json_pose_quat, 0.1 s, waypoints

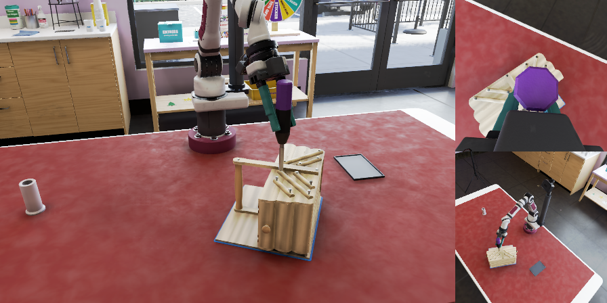R 499 90 267, 47 17 -87, 35 -94 0, 31. Camera 1202 -152 570, -88 15 -45, 18 98 -2
{"arm": {"position": [0.499, 0.090, 0.267], "rotation": [0.046, -0.951, -0.174, -0.253], "gripper": 0.031}}

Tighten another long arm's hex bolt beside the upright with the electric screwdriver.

{"arm": {"position": [0.499, 0.090, 0.264], "rotation": [0.050, -0.950, -0.176, -0.254], "gripper": 0.000}}
